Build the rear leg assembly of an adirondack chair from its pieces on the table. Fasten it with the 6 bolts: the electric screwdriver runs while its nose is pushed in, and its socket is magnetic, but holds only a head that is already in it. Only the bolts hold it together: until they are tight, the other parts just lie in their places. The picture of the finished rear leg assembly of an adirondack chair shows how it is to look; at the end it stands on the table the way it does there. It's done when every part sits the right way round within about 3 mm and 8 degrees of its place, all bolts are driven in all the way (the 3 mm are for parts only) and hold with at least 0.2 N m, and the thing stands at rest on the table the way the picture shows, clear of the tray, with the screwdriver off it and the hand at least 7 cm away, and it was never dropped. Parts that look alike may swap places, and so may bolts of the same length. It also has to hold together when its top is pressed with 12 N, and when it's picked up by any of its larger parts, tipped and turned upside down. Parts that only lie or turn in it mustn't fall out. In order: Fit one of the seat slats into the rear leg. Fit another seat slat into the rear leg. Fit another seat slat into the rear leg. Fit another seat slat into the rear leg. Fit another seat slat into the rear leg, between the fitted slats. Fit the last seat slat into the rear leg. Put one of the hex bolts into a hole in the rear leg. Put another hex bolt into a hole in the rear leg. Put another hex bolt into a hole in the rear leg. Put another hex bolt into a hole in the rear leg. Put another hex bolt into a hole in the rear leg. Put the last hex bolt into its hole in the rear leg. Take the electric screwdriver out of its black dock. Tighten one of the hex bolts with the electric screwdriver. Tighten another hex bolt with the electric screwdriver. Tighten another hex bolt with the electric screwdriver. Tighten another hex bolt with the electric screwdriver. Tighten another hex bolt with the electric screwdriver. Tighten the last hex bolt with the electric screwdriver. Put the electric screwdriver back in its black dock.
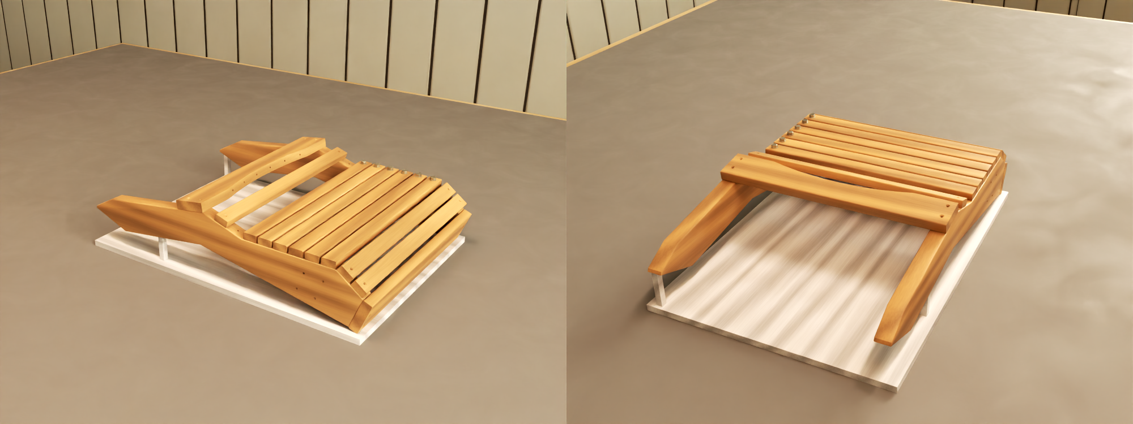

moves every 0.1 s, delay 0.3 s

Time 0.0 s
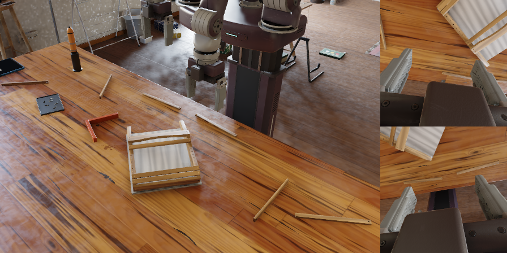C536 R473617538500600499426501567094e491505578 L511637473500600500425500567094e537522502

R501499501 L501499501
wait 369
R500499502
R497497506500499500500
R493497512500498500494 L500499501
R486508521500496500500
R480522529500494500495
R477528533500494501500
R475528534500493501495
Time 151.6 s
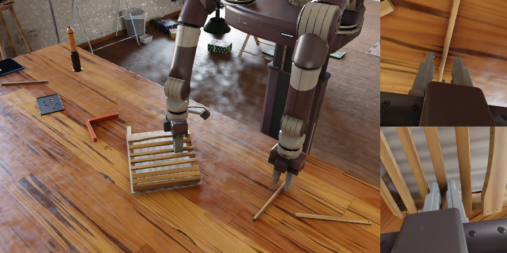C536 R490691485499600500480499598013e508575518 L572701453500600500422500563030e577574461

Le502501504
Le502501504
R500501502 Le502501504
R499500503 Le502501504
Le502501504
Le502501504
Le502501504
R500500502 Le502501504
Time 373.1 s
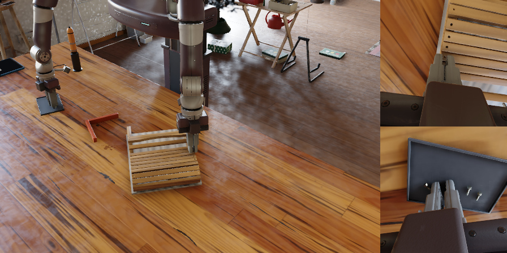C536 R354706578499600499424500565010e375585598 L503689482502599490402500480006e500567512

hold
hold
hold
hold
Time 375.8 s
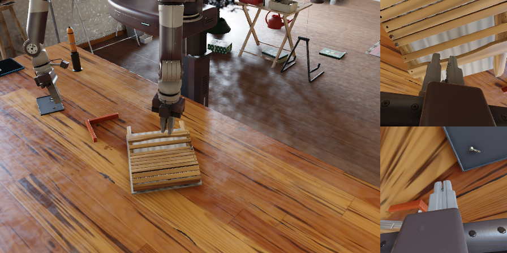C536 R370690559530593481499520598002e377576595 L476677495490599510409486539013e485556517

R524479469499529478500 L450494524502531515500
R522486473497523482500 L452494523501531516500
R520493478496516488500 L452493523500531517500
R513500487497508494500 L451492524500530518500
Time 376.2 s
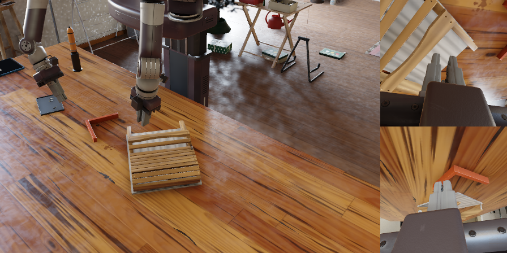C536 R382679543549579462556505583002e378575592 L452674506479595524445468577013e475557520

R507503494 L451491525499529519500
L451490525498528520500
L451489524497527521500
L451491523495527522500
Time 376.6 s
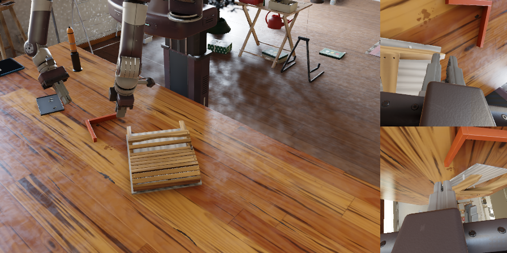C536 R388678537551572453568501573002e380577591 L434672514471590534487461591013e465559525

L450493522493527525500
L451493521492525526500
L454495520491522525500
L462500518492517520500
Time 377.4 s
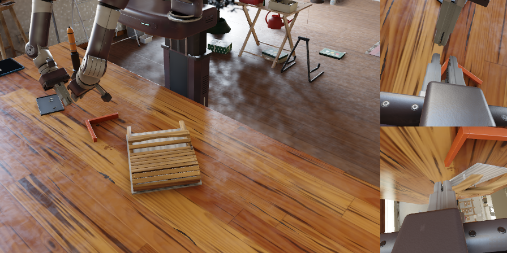C536 R388679536551572452568501573002e381577591 L395668532450573547565496576013e451570534

hold
hold
hold
hold
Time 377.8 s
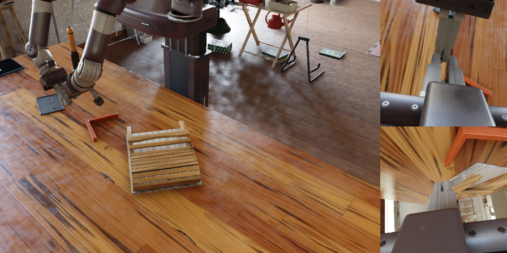C536 R388679536551572452568501573002e381577591 L391670534448571547567499575013e450572535

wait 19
L498502502
L494506503
L494507504
L496505505
L499503504
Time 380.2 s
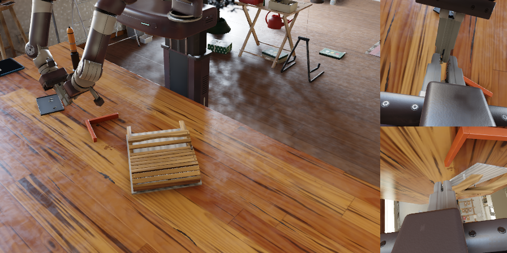C536 R388679537551572452568501573002e381577591 L390671535448571547567499575013e449574535

L500501503
hold
hold
L501499500499501500487
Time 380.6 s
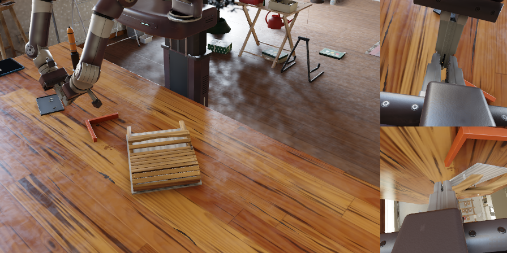C536 R388679536551572452568501573002e381577591 L389673536448571547567499575013e448576536

hold
L501499501500500500500
hold
hold
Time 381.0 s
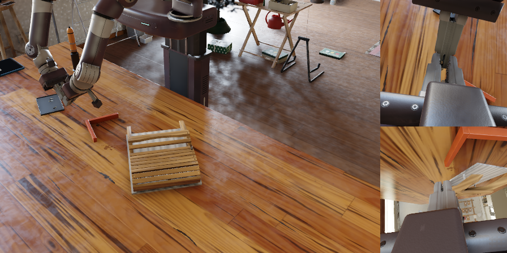C536 R388679537551572452568501574002e380577591 L389673536448571547567500574006e448575536

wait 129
R501499500500501500515
R501499500500501500508
R501499500500500500500
R501500501
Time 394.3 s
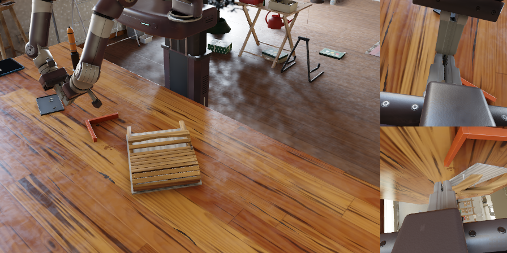C536 R388679536551572452568501573010e381577591 L389673536448571547567500574006e448575536

R499498503 L503497499
R494492508501501500500 L508492495500499499500
R486492516506504501500 L517489490503496495500
R478503528515511503500 L531493484507489486500
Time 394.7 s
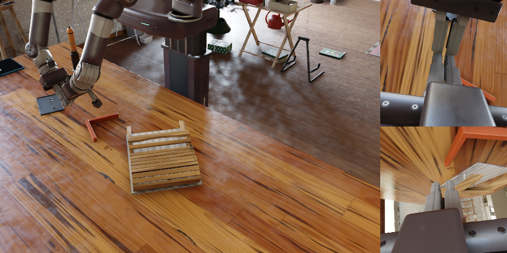C536 R388679537551572452568500573009e380577591 L389673536448571547567500574006e448575536

R472515537523519505500 L542499479509483478500
R470523541528524507500 L547503478510479474500
R470528543529526509500 L550506478509476474500
R471531542527528511500 L552506477507475475500
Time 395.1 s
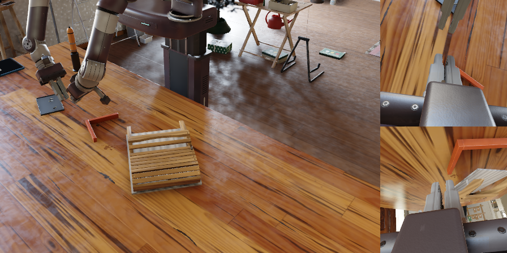C536 R379680547541582460579490561009e377571594 L401671530454576546553482583006e453569532

R471530540524529513500 L552505477505474477500
R473526538521527514500 L549505477503474480500
R475523534518523514500 L548505478502474482500
R481522525512517511500 L548504477501473483500
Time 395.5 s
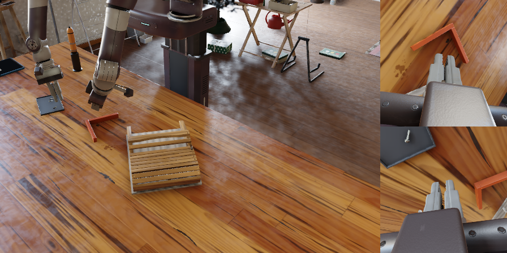C536 R366693565518597483597486519009e374572593 L422673519466585540510461591006e461564526

R488519516507511508500 L548504476500472484500
R495512509503506504500 L549505476499472485500
R499505503501502502500 L549505475499472485500
L550503474498470485500
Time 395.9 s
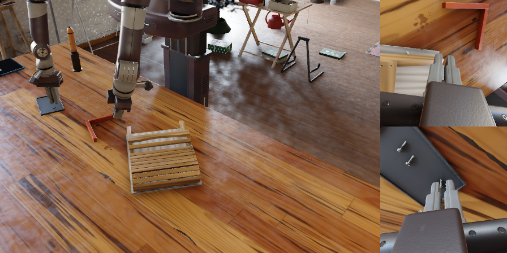C536 R358702576501600499600499491009e371578590 L442675509473591530465461585006e471561521

L550503475497470486500
L549503475496470487500
L549504476496469488500
L550504476495469489500
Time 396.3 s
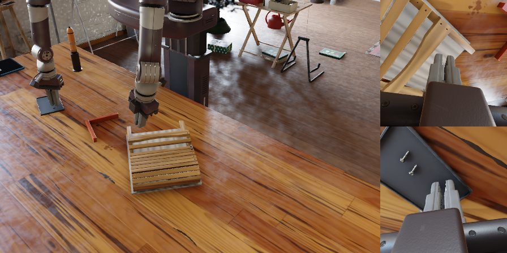C536 R358704576500600500599500490009e371579589 L463677498481597518426474562006e481559517

L551504476493468490500
L550505477492468491500
L548507478492470492500
L541508480492473493500
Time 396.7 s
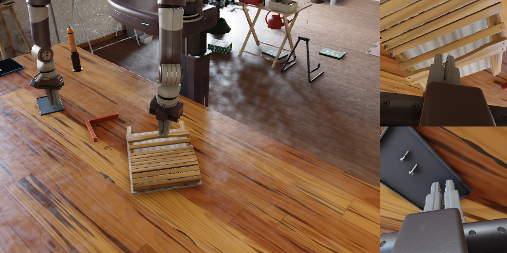C536 R358704576500600500599500490009e371579589 L487679486492600503402491517006e492559514

L531509484494479495500
L518509491496487497500
L508508497497494498500
hold
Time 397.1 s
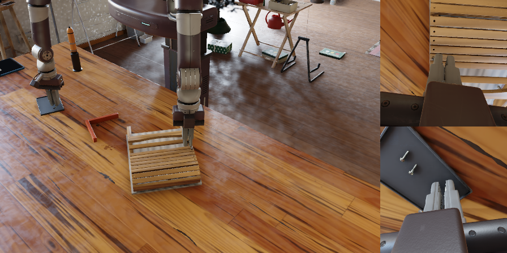C536 R358704576500600500599500490009e371579589 L501683479500600494401499485006e500562512

L500500501
hold
hold
hold
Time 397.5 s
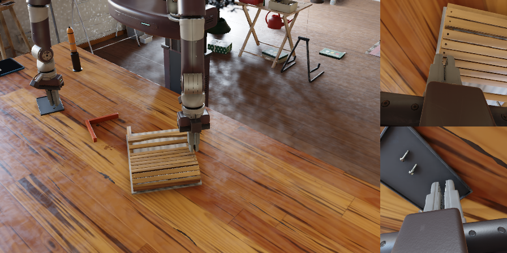C536 R358704576500600500599500490009e371579589 L503685478502600491402500480006e500564512

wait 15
L500501501
L500503502
L500504502
L501503501
L501502500
L500501500
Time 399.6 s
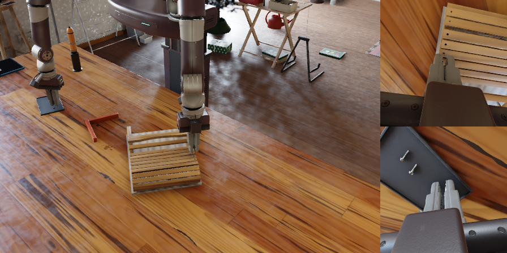C536 R358704576500600500599500490009e371579589 L503686478502600491402500480006e500565512

hold
L500500501
hold
L501501501
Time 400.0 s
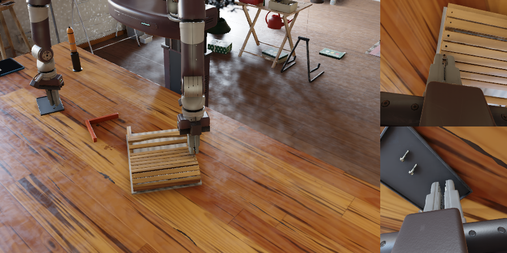C536 R358704576500600500599500490009e371579589 L503687478502600491402500480006e501566511

L500502501
L500503501
L500502502
L500502501
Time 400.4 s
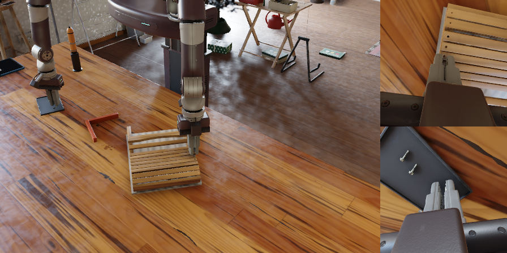C536 R358704576500600500599500490009e371579589 L504688478502600491402500480006e501567511

L500501501
hold
L500498502
L500498502
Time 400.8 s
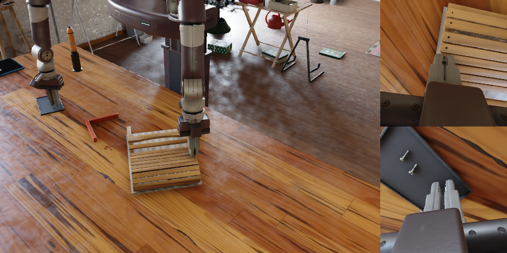C536 R358704576500600500599500490009e371579589 L504689478502600491402500480006e501568511

hold
hold
hold
hold
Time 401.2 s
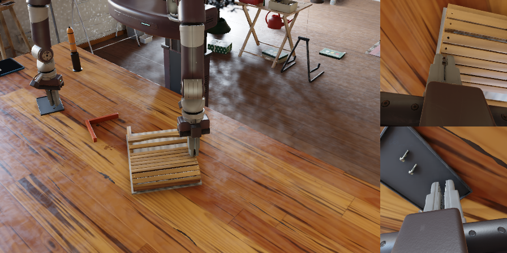C536 R358704576500600500599500490009e371579589 L504689478502600491402500480006e501568511

hold
hold
hold
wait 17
R501501501
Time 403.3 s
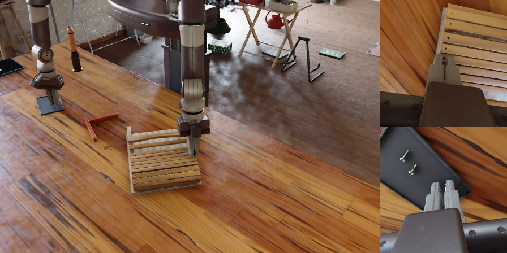C536 R358704576500600500599500490009e371579589 L504689478502600491402500480006e501568511

R502504502500499500500
R502506502
R501506502
R501505502
